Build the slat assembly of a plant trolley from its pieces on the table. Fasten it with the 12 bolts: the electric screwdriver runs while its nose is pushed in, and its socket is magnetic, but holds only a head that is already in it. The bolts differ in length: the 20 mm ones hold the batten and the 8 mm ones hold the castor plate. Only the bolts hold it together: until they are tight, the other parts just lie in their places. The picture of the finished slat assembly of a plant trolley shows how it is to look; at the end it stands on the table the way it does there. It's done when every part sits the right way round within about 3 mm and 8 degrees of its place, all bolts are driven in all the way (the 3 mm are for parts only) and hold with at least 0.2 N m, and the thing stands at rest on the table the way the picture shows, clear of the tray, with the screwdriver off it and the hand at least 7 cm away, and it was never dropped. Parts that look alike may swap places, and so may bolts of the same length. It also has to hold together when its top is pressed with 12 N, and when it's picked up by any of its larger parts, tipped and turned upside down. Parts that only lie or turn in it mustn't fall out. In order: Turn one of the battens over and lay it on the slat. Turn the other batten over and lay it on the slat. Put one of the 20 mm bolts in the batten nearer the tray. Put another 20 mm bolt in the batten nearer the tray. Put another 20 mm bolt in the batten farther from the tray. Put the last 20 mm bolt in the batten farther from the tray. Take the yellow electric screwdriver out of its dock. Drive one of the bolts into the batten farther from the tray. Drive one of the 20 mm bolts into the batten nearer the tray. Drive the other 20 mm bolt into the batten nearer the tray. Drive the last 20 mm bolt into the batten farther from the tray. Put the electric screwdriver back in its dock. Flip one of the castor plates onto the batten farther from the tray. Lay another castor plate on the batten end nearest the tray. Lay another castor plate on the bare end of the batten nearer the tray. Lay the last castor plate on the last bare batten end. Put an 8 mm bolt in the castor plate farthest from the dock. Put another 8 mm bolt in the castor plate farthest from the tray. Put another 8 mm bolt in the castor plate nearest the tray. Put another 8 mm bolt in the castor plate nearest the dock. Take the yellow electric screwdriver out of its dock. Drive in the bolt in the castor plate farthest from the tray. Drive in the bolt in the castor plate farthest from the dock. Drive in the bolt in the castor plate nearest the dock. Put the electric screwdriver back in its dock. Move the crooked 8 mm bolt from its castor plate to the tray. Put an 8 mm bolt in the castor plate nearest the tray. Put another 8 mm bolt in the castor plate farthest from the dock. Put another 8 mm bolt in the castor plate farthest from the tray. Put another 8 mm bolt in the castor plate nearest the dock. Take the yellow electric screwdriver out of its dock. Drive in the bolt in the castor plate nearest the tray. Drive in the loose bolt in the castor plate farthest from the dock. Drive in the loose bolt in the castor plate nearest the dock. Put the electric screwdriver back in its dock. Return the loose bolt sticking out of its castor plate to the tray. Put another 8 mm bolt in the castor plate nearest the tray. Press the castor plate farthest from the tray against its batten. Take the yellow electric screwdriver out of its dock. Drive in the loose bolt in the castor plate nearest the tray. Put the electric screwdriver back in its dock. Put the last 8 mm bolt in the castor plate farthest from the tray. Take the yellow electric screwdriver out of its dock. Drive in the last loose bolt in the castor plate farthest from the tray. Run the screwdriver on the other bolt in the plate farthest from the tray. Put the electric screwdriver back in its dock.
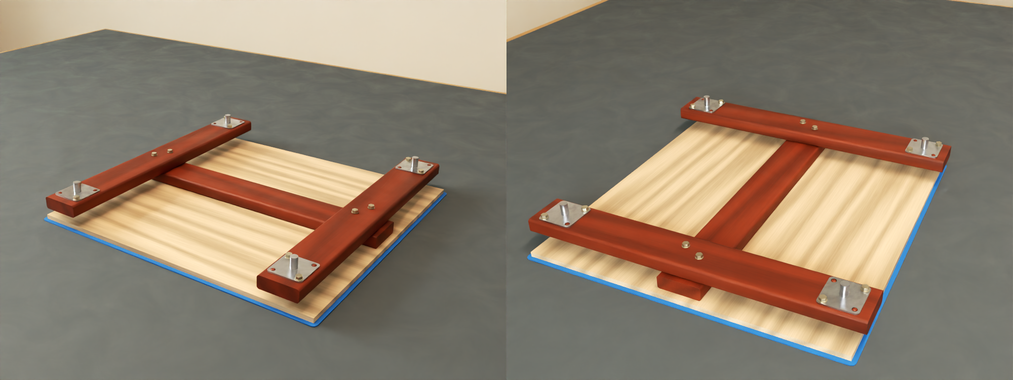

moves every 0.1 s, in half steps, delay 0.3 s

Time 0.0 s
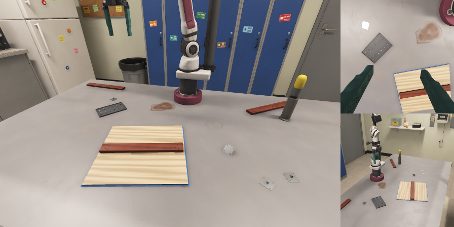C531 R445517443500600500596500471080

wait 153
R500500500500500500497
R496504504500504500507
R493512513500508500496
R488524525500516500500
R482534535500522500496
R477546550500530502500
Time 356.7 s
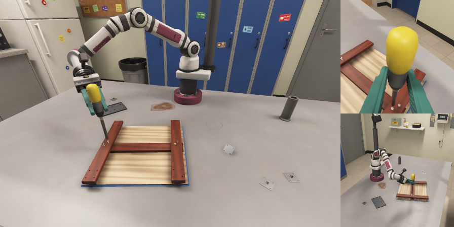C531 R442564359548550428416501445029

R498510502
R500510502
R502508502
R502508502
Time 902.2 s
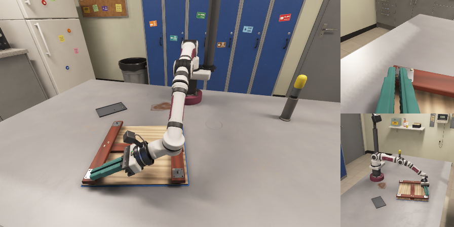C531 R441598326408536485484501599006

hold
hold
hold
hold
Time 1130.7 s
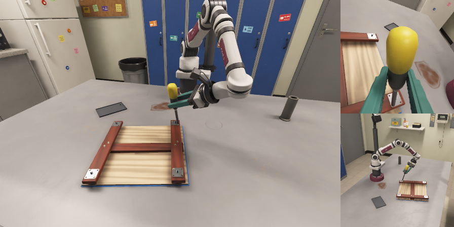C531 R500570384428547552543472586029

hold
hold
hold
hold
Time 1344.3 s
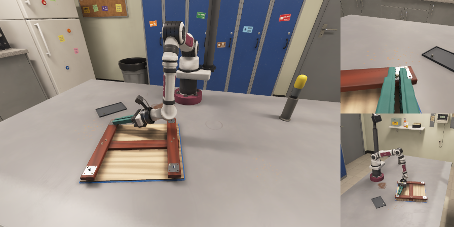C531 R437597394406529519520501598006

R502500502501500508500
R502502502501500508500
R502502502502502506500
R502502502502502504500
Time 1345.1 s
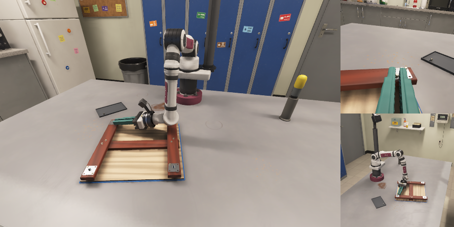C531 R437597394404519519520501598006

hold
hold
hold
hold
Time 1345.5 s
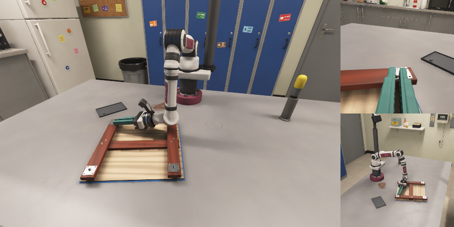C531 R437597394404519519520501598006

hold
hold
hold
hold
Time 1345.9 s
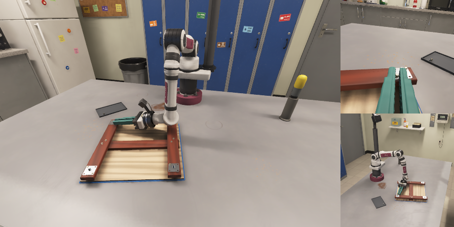C531 R437597394404519519520501598006

hold
R500502502500500498514
R500502502500500498506
hold
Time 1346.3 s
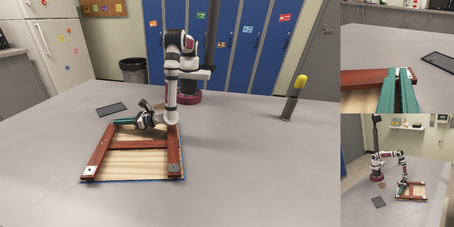C531 R437597394404519519520501598006

hold
hold
hold
hold
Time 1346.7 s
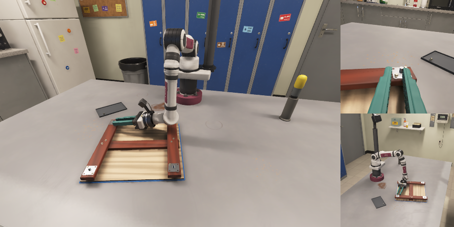C531 R437598395404520519520501598012

R500496500
R502492500
R510488499500500498505
R518484497500500496500
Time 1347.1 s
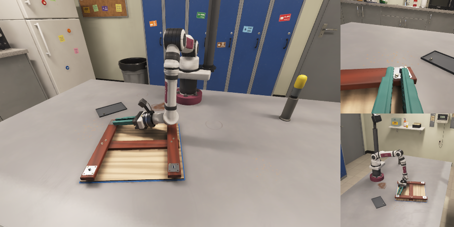C531 R437597395404520519520501598012

R530484492497502492500
R541488489497502490497
R537492489499500492500
R526496492500500494500
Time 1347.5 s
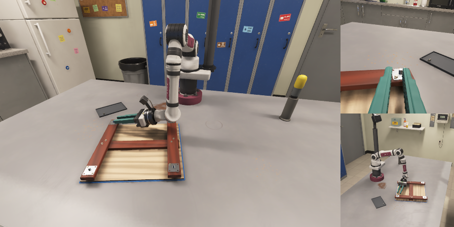C531 R441594394405524519520501598017

R514498497
R506498498500500498500
hold
R500500500
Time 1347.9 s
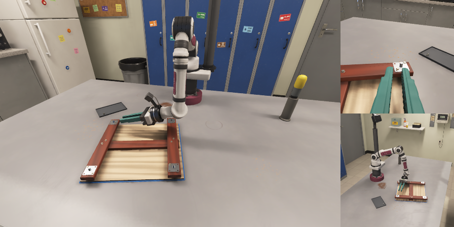C531 R447593392406528519520501598014

hold
hold
hold
hold
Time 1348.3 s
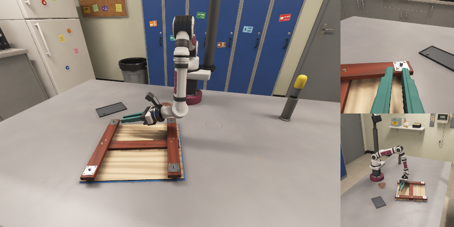C531 R447593392406528519520501598014

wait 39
R502500498500500500508
R509498491500498496500
R519496481499496492513
R530494470501494490500
R543492457501492486508
R560490446500490478500
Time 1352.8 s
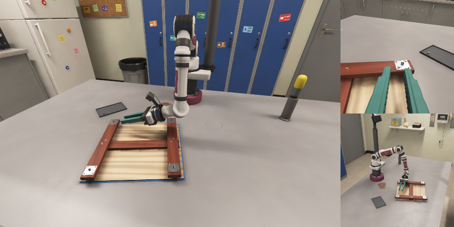C531 R449593390407531518519500598029

R574492435500486474506
R583492428500484472500
R587494426502484470500
R589494422500484470500
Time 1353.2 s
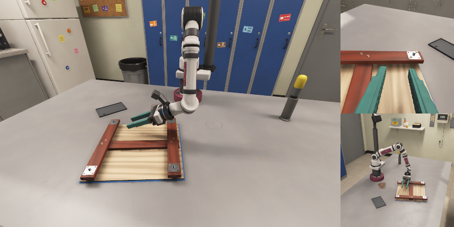C531 R461591379411544511511498599043

R589496420500484470500
R591500422500482468500
R591502424500482468500
R589502422500482468500
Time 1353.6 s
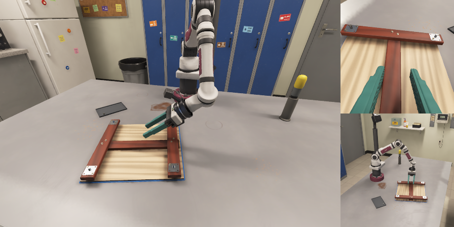C531 R480589362421561502499496600043

R583504422500482470500
R573510431500484474500
R564514441498486476500
R549514459499490482500
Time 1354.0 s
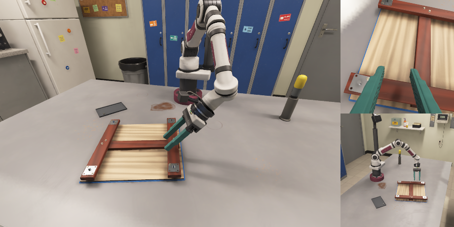C531 R499590346437577493486497599043

R532512474499492488500
R517512487
R508508493498498496500
R502506498
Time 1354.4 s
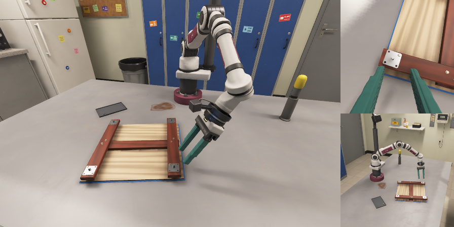C531 R510593337448584489478499598043

hold
hold
hold
hold
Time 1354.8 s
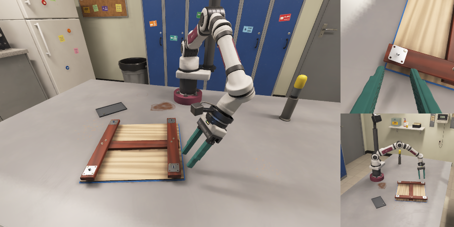C531 R510594336449585488478500597043

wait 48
R500500500500500500490
R496500498
R492500497500500500479
R484500497
R476502496500500500488
R469504492
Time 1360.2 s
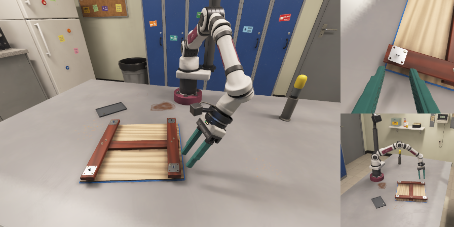C531 R510594335449585488478501597026

R467506488
R471506490
R478506494
R486510499
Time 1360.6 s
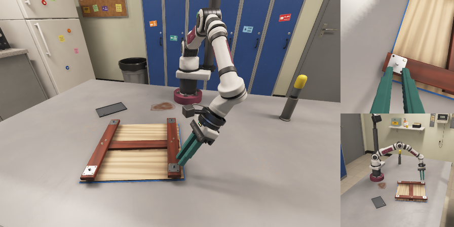C531 R504595334449585488478500597014

R492512501
R498510500
R500508500
hold
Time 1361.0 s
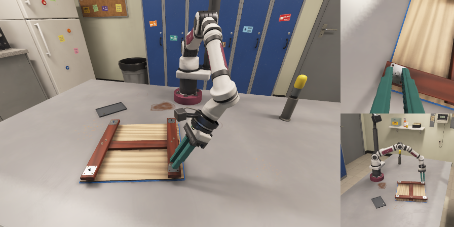C531 R500597333449585488478500597014

R500502500
hold
R500500500500500500486
hold
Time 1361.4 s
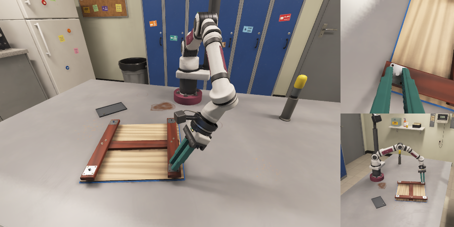C531 R500598333449585488478501597014

hold
hold
hold
hold
hold
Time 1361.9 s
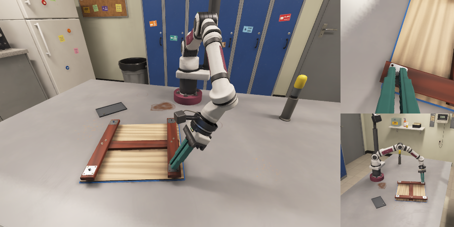C531 R500598333449585488478500597006

hold
hold
hold
hold
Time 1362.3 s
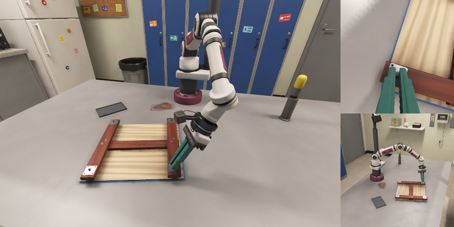C531 R500598333449585488478500597006

R500500498500498500500
hold
R502500498500496500500
R502500498500494500500
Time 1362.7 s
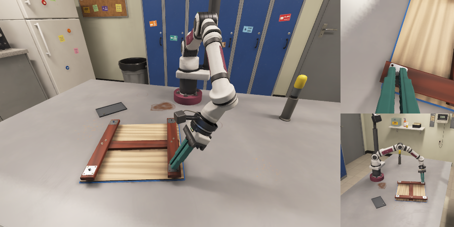C531 R500598333449585488478501597006

R502500498500494500500
R504500498500494500500
R504500498500494500500
R504502496500494498500
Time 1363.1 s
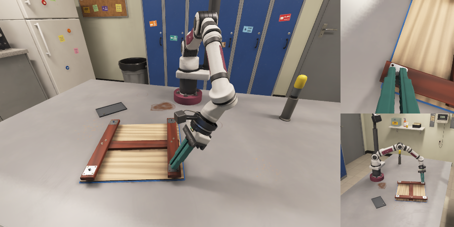C531 R500598333449585486475500597006

hold
hold
R504502496500498500500
R504504496
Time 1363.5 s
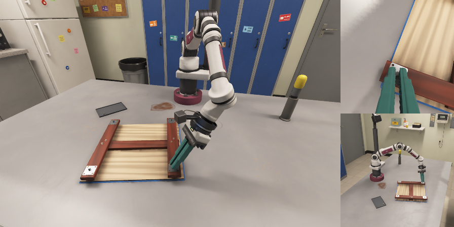C531 R500598333450585485472500596006

hold
R504504498
hold
hold
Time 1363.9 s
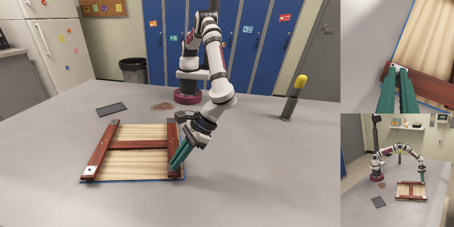C531 R500598333449585485472500596006

hold
hold
hold
hold
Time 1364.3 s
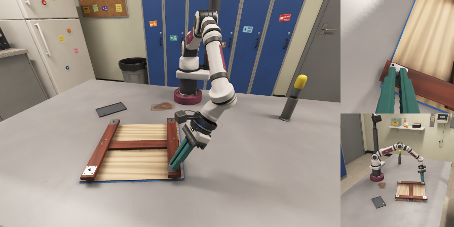C531 R500598333449585485472500596006

hold
hold
hold
hold
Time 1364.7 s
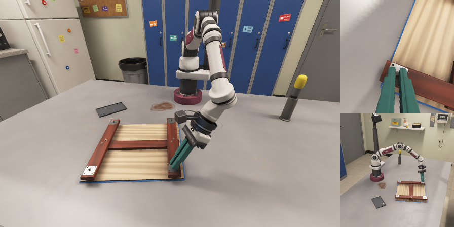C531 R500598333449585485472500596006

hold
hold
hold
hold
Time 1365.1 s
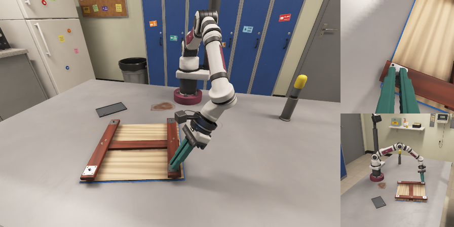C531 R500598333449585485472500596006

hold
hold
hold
hold
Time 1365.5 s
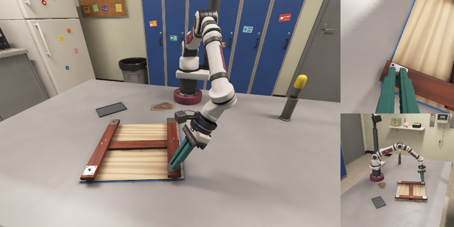C531 R500598333449585485472500596006

hold
hold
hold
hold
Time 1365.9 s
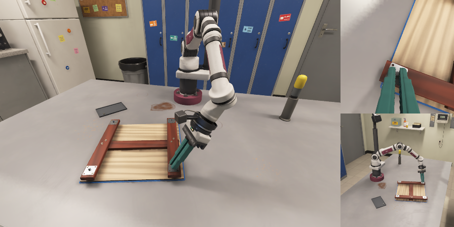C531 R500598333449585485472500596006

hold
hold
hold
hold
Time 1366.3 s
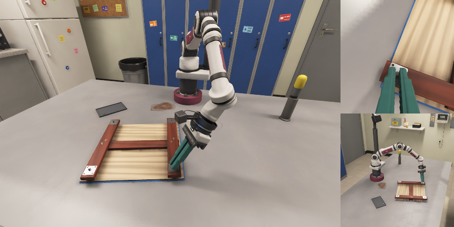C531 R500598333449585485472500596006

hold
hold
hold
hold
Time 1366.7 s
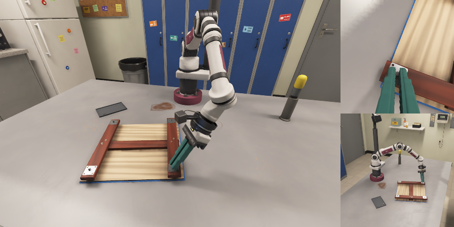C531 R500598333449585485472500596006

hold
hold
hold
hold
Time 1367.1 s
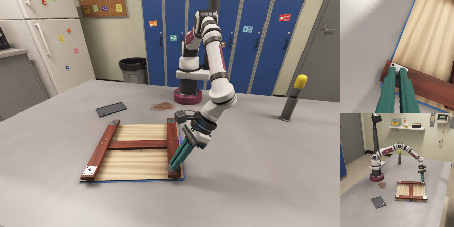C531 R500598333449585485472500596006

hold
hold
hold
hold
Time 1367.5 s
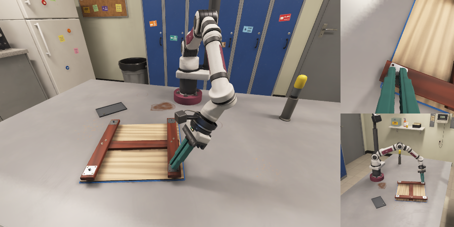C531 R500598333449585485472500596006

hold
hold
hold
hold
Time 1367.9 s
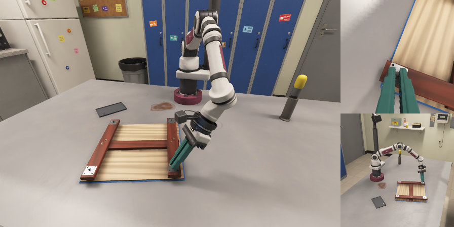C531 R500598333449585485472500596006

hold
hold
hold
hold
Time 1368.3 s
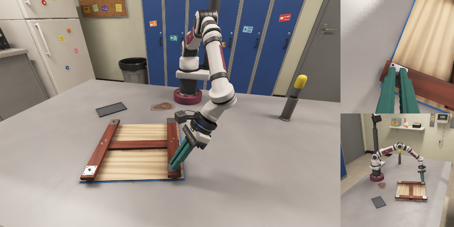C531 R500598333449585485472500596006

hold
hold
hold
hold
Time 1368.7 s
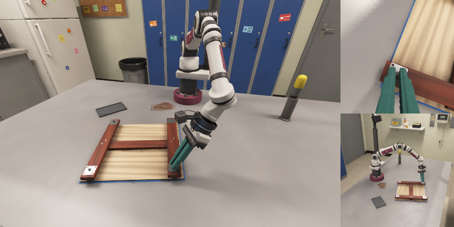C531 R500598333449585485472500596006

hold
hold
R504506498
hold
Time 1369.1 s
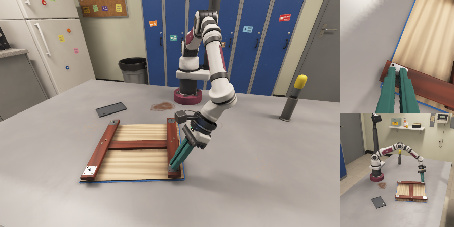C531 R500598333449585485472500596006

hold
hold
hold
hold
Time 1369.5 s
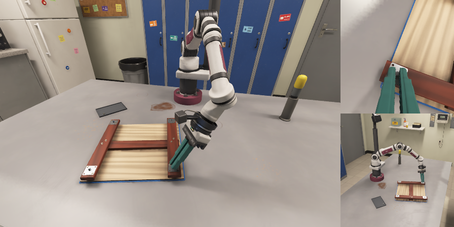C531 R500598333449585485472500596006

R504504496
hold
hold
hold
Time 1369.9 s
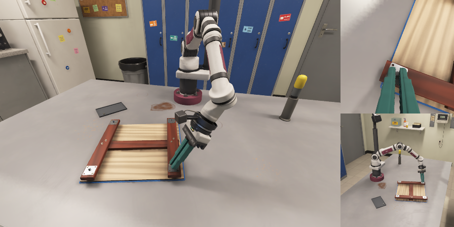C531 R500598333449585485472500596006

hold
hold
hold
hold
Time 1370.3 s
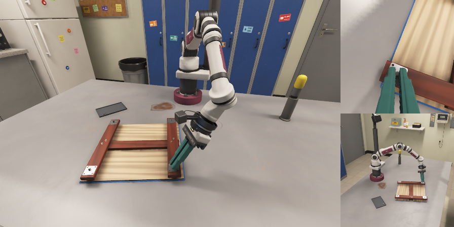C531 R500598333449585485472500596006

hold
hold
hold
hold
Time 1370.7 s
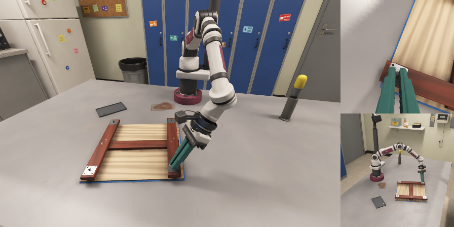C531 R500598333449585485472500596006

hold
hold
hold
hold
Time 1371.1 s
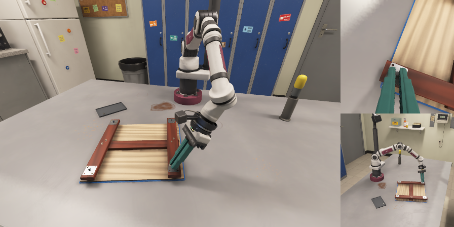C531 R500598333449585485472500596006

hold
hold
hold
hold
